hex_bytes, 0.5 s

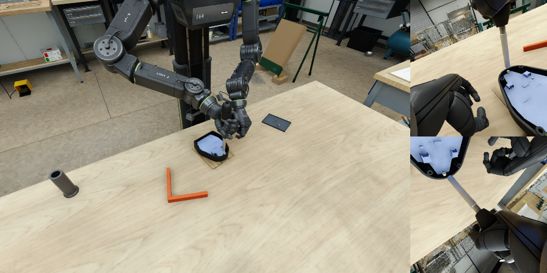R 75 441 450, 21 17 -96, 89 37 26, 0, tips 31 55 86, 16 29 61, 5 29 62, -8 26 60, -19 28 58. L 114 573 591, -28 94 -19, -55 0 83, 5, tips 14 -27 91, 15 -51 92, 6 -37 62, -9 -34 56, -18 -33 50. Base. Camera 617, -1 70 72, 100 1 0

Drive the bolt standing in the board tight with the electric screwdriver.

8A073189D7618B79D4FFF800800800800800800800800800800800800800800800800800800800800800F11800800800800800800800800800800800800800800800800800800
